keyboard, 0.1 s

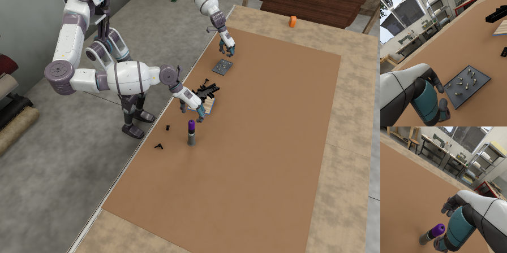R 4 1033 839, -1 100 -1, 84 1 -54, 72, tips 21 12 153, 34 104 155, 9 104 154. L 253 1224 1537, 0 100 0, -74 0 67, 7, tips 24 -37 134, 26 -75 136, 8 -54 92. Base. Camera 2033, 0 80 59, 100 0 0

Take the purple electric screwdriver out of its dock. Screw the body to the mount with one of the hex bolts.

R> s3 L> f2 s2 x2 thumb 1 -6 -1 index 1 4 -1 middle 0 0 -2
